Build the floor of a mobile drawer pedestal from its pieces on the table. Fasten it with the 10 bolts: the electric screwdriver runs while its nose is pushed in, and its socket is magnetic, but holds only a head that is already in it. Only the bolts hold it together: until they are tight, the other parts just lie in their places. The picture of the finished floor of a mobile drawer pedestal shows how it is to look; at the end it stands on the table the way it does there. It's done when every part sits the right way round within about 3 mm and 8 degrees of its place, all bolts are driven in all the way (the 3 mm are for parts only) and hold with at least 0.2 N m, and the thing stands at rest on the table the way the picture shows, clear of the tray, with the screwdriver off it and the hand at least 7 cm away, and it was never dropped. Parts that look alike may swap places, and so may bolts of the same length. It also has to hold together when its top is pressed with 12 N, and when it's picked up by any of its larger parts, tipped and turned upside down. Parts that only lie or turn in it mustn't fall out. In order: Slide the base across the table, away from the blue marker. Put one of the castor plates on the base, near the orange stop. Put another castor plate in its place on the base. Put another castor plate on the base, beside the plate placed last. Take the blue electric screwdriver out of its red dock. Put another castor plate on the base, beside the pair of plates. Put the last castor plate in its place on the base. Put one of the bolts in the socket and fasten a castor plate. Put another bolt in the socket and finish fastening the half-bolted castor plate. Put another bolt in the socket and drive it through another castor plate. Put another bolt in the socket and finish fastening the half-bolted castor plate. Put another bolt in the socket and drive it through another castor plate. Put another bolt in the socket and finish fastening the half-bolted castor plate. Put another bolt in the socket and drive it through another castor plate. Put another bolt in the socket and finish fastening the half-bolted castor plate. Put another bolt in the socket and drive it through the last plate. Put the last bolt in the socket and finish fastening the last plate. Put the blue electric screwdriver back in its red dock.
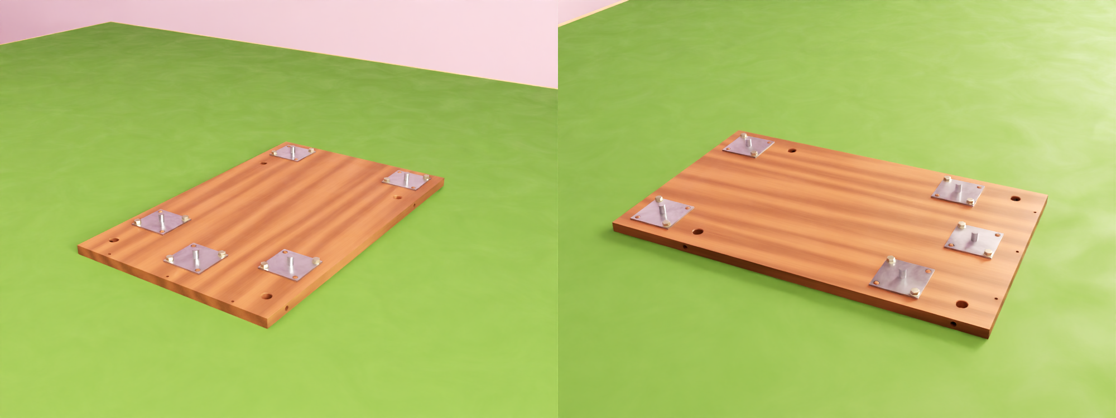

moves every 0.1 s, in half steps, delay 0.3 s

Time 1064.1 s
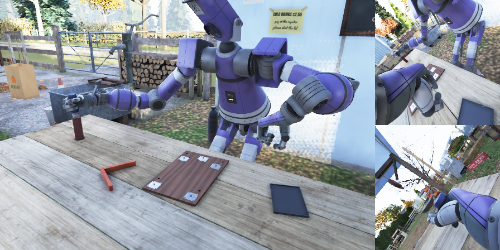C521 R374580523519497402402500481000t531537622i521548612m506545600r490534587e458594598 L565588431500600501558501418004t518467607i518439608m506457574r490460566e626549460

Rr501506499
hold
hold
Rm500501500
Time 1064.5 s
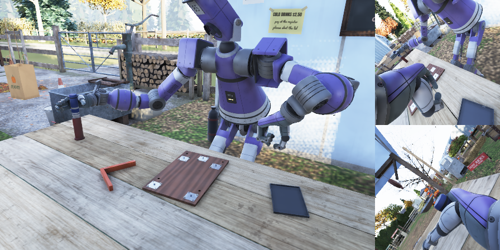C521 R374580523519498402402500481095t516489624i521599626m503600626r487604622e458594598 L565588431500600501558501418004t518467607i518439608m506457574r490460566e626549460

Rr500501500
R500500500
R499500502
R500500504
R500500511
R497500521
R493500532
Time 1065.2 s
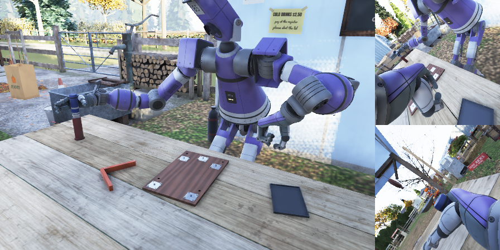C521 R374580523519498402402500481096t515488623i521604625m504606626r488607622e458594598 L565588431500600501558501418004t518467607i518439608m506457574r490460566e626549460

R489500545
R489500561
R487500569
R485500574
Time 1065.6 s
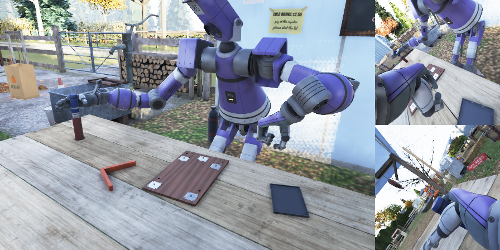C521 R373580527519498402402500481096t515488623i521604625m504606626r488607622e458594600 L566588431500600501558501418004t518467607i518439608m506457574r490460566e626549460

R487500569
R489500554
R492500538
R495500522
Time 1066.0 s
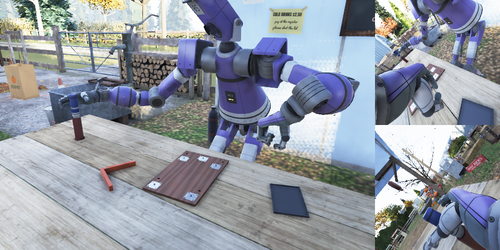C521 R370580541519498402402500481096t515488623i521604625m504606626r488607622e458592605 L566588431500600501558501418004t518467607i518439608m506457574r490460566e626549460

R499500508
hold
hold
R500500500
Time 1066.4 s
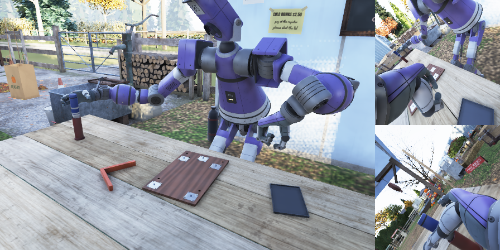C521 R369580549519498402402500481096t515488623i521604625m504606626r488607622e457590607 L565588431500600501558501418004t518467607i518439608m506457574r490460566e626549460

hold
hold
hold
hold
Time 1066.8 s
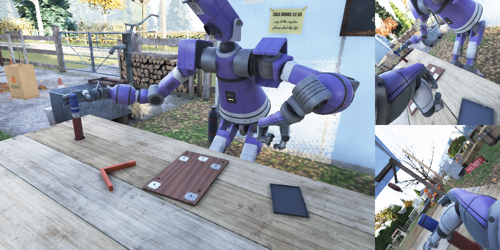C521 R369580549519498402402500481096t515488623i521604625m504606626r488607622e457590607 L566588431500600501558501418004t518467607i518439608m506457574r490460566e626549460

hold
hold
hold
hold
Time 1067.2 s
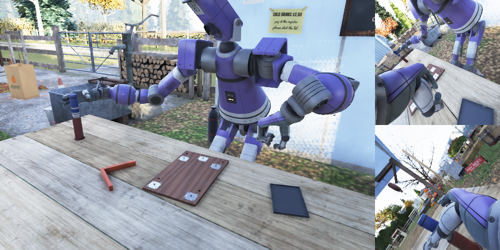C521 R369580549519498402402500481096t515488623i521604625m504606626r488607622e457590607 L565588431500600501558501418004t518467607i518439608m506457574r490460566e626549460

done
